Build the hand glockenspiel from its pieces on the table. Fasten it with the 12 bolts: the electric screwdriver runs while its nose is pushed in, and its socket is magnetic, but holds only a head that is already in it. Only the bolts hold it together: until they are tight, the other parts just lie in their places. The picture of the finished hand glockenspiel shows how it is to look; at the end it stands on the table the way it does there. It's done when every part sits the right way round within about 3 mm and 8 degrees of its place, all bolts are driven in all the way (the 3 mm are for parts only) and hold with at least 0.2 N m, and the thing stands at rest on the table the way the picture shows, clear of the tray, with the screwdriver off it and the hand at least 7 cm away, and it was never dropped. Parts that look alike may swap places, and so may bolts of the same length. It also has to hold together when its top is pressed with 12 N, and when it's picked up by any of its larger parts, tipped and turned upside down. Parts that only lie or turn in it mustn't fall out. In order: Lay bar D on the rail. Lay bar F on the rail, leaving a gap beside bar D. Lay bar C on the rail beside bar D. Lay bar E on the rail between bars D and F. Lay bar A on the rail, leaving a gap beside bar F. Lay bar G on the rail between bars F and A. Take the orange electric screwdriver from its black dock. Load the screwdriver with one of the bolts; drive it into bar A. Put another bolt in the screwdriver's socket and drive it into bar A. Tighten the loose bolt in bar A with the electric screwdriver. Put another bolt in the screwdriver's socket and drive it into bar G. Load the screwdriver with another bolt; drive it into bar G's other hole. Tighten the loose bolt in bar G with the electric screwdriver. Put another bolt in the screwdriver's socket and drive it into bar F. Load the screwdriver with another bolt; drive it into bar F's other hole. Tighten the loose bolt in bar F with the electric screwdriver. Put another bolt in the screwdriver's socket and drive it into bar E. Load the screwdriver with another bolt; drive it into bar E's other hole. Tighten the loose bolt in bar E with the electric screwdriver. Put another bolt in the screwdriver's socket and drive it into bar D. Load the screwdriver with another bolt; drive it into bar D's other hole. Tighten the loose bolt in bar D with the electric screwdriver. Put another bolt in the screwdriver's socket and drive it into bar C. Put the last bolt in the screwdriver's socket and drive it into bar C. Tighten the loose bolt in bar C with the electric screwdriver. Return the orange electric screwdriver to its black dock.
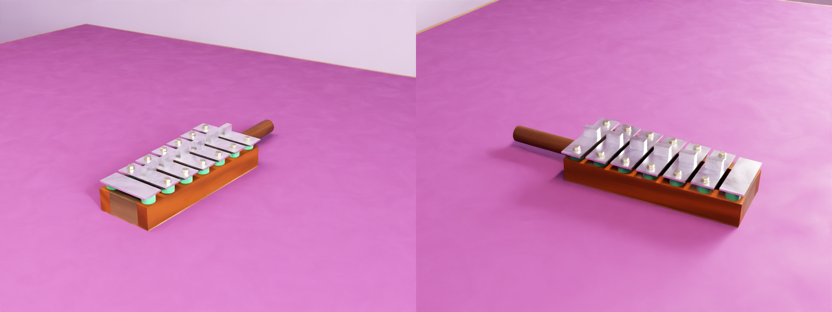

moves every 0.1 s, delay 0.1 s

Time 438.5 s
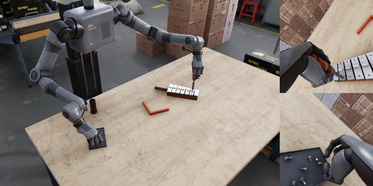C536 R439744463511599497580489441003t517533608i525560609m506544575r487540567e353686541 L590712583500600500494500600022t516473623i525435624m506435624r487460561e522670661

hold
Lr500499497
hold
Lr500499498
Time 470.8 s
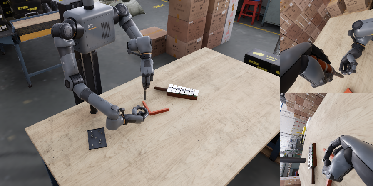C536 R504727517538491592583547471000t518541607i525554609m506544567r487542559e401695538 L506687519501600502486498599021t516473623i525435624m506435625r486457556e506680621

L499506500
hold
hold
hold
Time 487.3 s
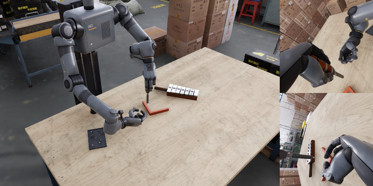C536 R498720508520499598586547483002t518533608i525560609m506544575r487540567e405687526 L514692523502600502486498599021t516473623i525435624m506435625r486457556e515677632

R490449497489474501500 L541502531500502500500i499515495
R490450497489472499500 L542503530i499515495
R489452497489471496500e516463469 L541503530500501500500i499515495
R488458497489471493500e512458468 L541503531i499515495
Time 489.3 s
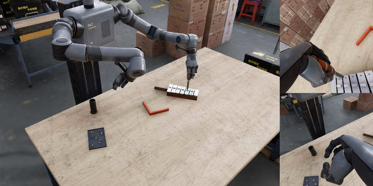C536 R464679500442580481499522597003t518532608i525560609m506544575r487540567e409619494 L578704571502600502492498600021t516473623i525435624m506435625r486457556e523670663

R482508497508472490500 Li499515495
R480514496508472490500 Li499515495
R480519496508472490500 Li499515495
R481524496509472490500 Li499515495
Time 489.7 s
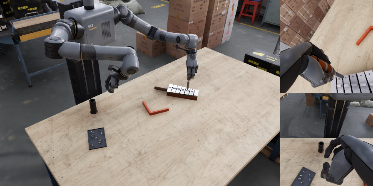C536 R457685498466590471460514591003t518532608i525560609m506544575r487540567e400619493 L578703571502600502492498600021t516473623i525435624m506435625r486457556e523669663

R482528496509472491500e480505499 Li499515495
R483536495509473493500 Li499515495
R484543495510474495500 Li499515495
R484547496510475497500 Li499515495
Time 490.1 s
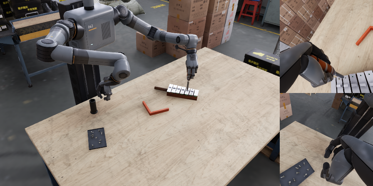C536 R450699496489596476428509568003t518532608i525560609m506544575r487540567e393624492 L578703571502600502492498600021t516473623i525435624m506435625r486457556e523670663

R485548496509477498500 L500499500i499515495
R486549496509478499500e501518501 Li499515495
R487549496510478500500 Li499515495
R488546497509479501500 Li499515495
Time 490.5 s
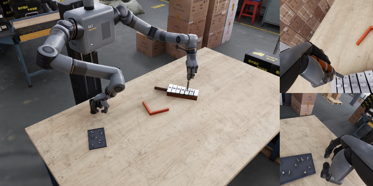C536 R444721494497599489408502540003t518532608i525560609m506544575r487540567e393633493 L579703571502600502492498600021t516473623i525435624m506435625r486457556e523668663

R489541497507481501500 Li499515495
R493534497505486501500 Li499515495
R496528498503492501500 Li499515495
R498522499501496500500 Li499515495
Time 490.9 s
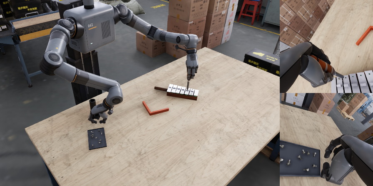C536 R440738494496600499401497516003t518532608i525560609m506544575r487540567e396641494 L578703571502600502492498600021t516473623i525435624m506435625r486457556e523669663

R499517500 Li499515495
R499510501 Li499515495
Li499515495
R500500500 Lt505469489i499515495
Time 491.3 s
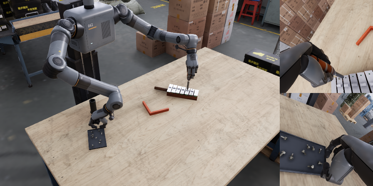C536 R439744493497600499401497513003t518532608i525560609m506544575r487540567e397644495 L578703571502600502492498600021t516473623i525435624m506435625r486457556e523669663

R500500500500500500500 Li499515495
Li499515495
hold
Lt503469488
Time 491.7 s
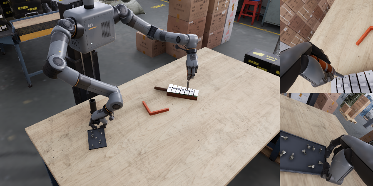C536 R439744493497600499401497513003t518532608i525560609m506544575r487540567e397644495 L578703571502600502492498600021t517473623i525435624m506435625r486457556e523669663

hold
hold
hold
hold
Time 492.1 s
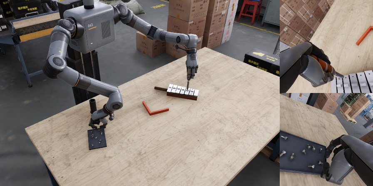C536 R439744493497600499401497513003t518532608i525560609m506544575r487540567e397644495 L578703571502600502492498600021t517473623i525435624m506435625r486457556e523669663

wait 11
Li499515495
Lt502469489
hold
Li499515495
Lt504469488i499515495
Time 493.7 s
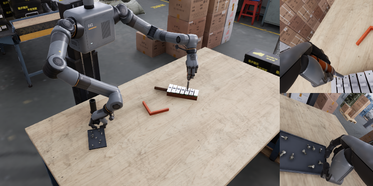C536 R439744493497600499401497513003t518532608i525560609m506544575r487540567e397644495 L578703571502600502492498600021t516473623i525435624m506435625r486457556e523669663

Li499515495
Li499515495
Li499515495
Li499515495
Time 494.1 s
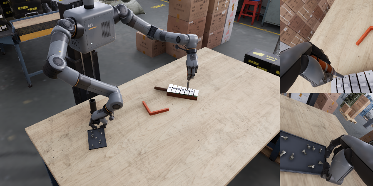C536 R439744493497600499401497513003t518532608i525560609m506544575r487540567e397644495 L578703571502600502492498600021t516473623i525435624m506435625r486457556e523669663

Li499515495
Li499515495
Li499515495
Li499515495
Li499515495
Li499515495
Li499515495
Li499515495
Li499515495
L499501500500501500500i499515495
L498503499i499515495
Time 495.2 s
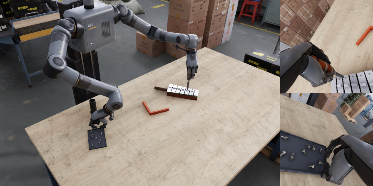C536 R439744493497600499401497513003t518532608i525560609m506544575r487540567e397644495 L578703571502600502492498600021t516473623i525435624m506435625r486457556e523669663

L498505499i499515495
L499505500i499515495
L499505500t505469488i499515495
L500506500i499515495
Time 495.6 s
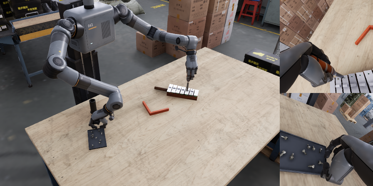C536 R439744493497600499401497513003t518532608i525560609m506544575r487540567e397644495 L578706571502600502493498600021t516473623i525435624m506435625r486457556e522670662

L500506500i499515495
L500504500i499515495
L499502500
hold
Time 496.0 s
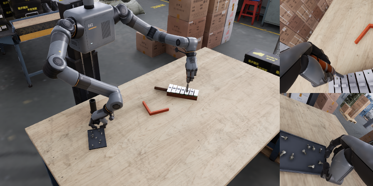C536 R439744493497600499401497513003t518532608i525560609m506544575r487540567e397644495 L578709571502600502493498600021t517473623i525435624m506435625r486457556e522670662

L499500500t503469488
hold
Li499515495
L500499500i499515495
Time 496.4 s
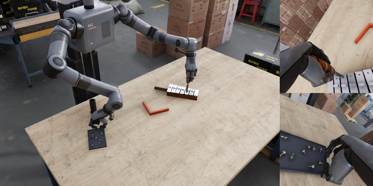C536 R439744493497600499401497513003t518532608i525560609m506544575r487540567e397644495 L578709571502600502493498600021t516473623i525435624m506435625r486457556e521670662

Li499515495
L500500500i499515495
Li499515495
L500499501i499515495
L500499501i499515495
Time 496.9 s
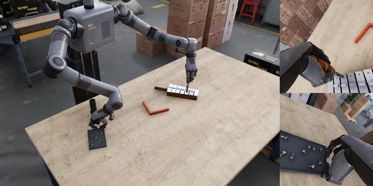C536 R439744493497600499401497513003t518532608i525560609m506544575r487540567e397644495 L578709571502600502493498600021t516473623i525435624m506435625r486457556e521670662

L499500501i499515495
L498500500i499515495
L498500499i499515495
Li499515495
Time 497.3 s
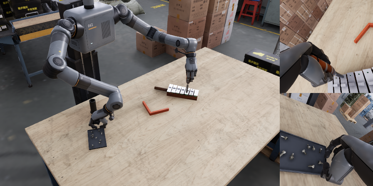C536 R439744493497600499401497513003t518532608i525560609m506544575r487540567e397644495 L578710571502600502493498600021t516473623i525435624m506435625r486457556e521671662

L501499499i499515495
L502499499i499515495
L501500500i499515495
L500500502i499515495
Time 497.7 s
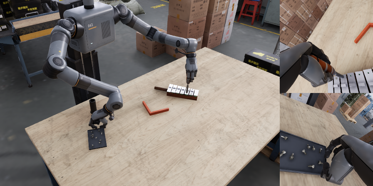C536 R439744493497600499401497513003t518532608i525560609m506544575r487540567e397644495 L578710571502600502493498600021t516473623i525435624m506435625r486457556e521671662

L499500502i499515495
L499499501i499515495
Li499515495
L499499500i499515495
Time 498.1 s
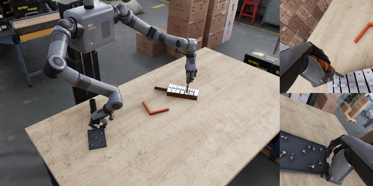C536 R439744493497600499401497513003t518532608i525560609m506544575r487540567e397644495 L578710571502600502493498600021t516473623i525435624m506435625r486457556e521671662

Li499515495
Li499515495
L500500500i499515495
Li499515495
L499501500i499515495
Li499515495
L499500500501500500500i499515495
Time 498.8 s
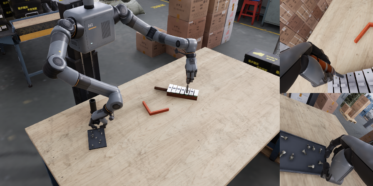C536 R439744493497600499401497513003t518532608i525560609m506544575r487540567e397644495 L578710571502600502493498600021t516473623i525435624m506435625r486457556e521671662

Li499515495
Li499515495
L501499500i499515495
Li499515495
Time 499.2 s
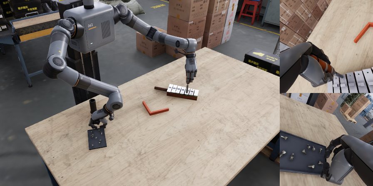C536 R439744493497600499401497513003t518532608i525560609m506544575r487540567e397644495 L578710571502600503493497600021t516473623i525435624m506435625r486457556e521671662

L501499500i499515495
L500499501i499515495
Li499515495
L499499501i499515495
Li499515495
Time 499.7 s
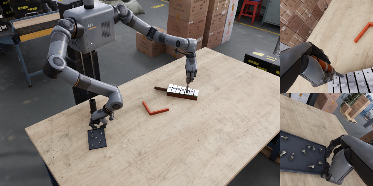C536 R439744493497600499401497513003t518532608i525560609m506544575r487540567e397644495 L578710571502600503493497600021t516473623i525435624m506435625r486457556e521671662

L499499500i499515495
L499499499i499515495
L500499499i499515495
Li499515495
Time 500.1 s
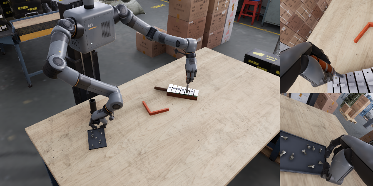C536 R439744493497600499401497513003t518532608i525560609m506544575r487540567e397644495 L578710571502600503493497600021t516473623i525435624m506435625r486457556e521671662

Li499515495
L500500501i499515495
Li499515495
Li499515495
Li499515495
Li499515495
Li499515495
Li499515495
Li499515495
Li499515495
Li499515495
Li499515495
Li499515495
Li499515495
Li499515495
Li499515495
Li499515495
Li499515495
Li499515495
Li499515495
Li499515495
Li499515495
Li499515495
Li499515495
Li499515495
Li499515495
Lt504469488i499515495
Li499515495
Li499515495
Li499515495
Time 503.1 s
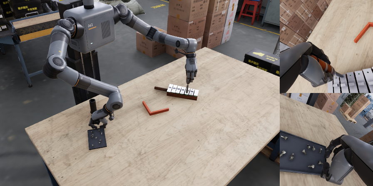C536 R439744493497600499401497513003t518532608i525560609m506544575r487540567e397644495 L578710571502600503493497600021t516473623i525435624m506435625r486457556e521671662

Li499515495
Li499515495
Li499515495
L500501500i499515495
L499503500i499515495
L499504500i499515495
L500505500i499515495
L500506500i499515495
Li499515495
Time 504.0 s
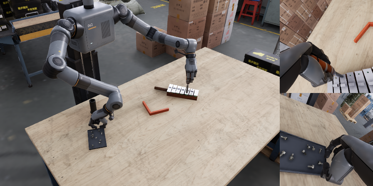C536 R439744493497600499401497513003t518532608i525560609m506544575r487540567e397644495 L578711571503600503493498600021t516473623i525435624m506435625r486457556e521671662

L500505501i499515495
Li499515495
L501505502i499515495
Li499515495
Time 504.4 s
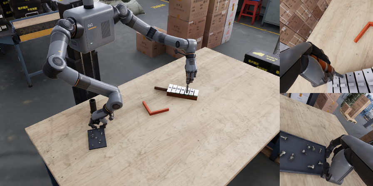C536 R439744493497600499401497513003t518532608i525560609m506544575r487540567e397644495 L578711571503600503493498600021t516473623i525435624m506435625r486457556e521671662

L500505501i499515495
L499505500i499515495
Li499515495
L500505500i499515495
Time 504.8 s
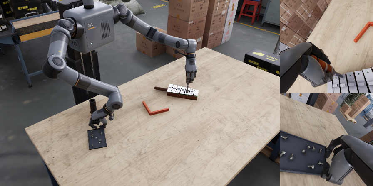C536 R439744493497600499401497513003t518532608i525560609m506544575r487540567e397644495 L578711571503600503493498600021t516473623i525435624m506435625r486457556e521671662

Li499515495
Li499515495
Li499515495
Li499515495
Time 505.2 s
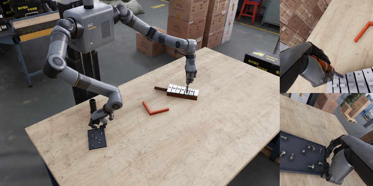C536 R439744493497600499401497513003t518532608i525560609m506544575r487540567e397644495 L578711571503600503493497600021t516473623i525435624m506435625r486457556e521671662

Li499515495
L500503501i499515495
L501501501i499515495
L501499501i499515495
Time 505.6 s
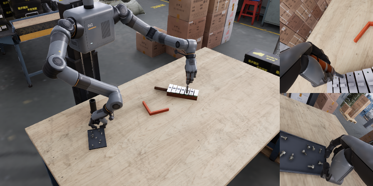C536 R439744493497600499401497513003t518532608i525560609m506544575r487540567e397644495 L578711571503600503493497600021t516473623i525435624m506435625r486457556e521671662

L500498501i499515495
Li499515495
L500499500i499515495
Li499515495
Li499515495
